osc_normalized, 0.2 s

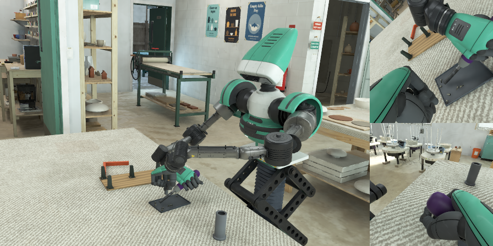R 393 5 44, -57 10 -82, -7 98 17, 0, tips 35 62 103, 20 35 71, 5 36 68, -9 32 63, -22 31 60. L 583 77 93, 0 1 -100, -15 99 1, 0, tips 21 -44 81, 17 -47 124, 6 -43 74, -10 -40 66, -22 -39 60. Base. Camera 1123 1160 686, -47 -84 -25, -88 48 5

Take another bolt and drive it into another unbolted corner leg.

[-0.062, -0.006, -0.005, 0.002, -0.074, 0.001, 1.00, 0.000, 0.000, 0.000, 0.000, 0.000, 0.000, 0.000, 0.000, 0.000, 0.000, 0.000, 0.000, 0.000, 0.000, 0.000, 0.000, 0.000, 0.000, 0.000, 0.000, 0.000, 1.00, 0.000, 0.000, 0.000, 0.000, 0.000, 0.000, 0.000, 0.000, 0.000, 0.000, 0.000, 0.000, 0.000, 0.000, 0.000, 0.000, 0.000, 0.000]
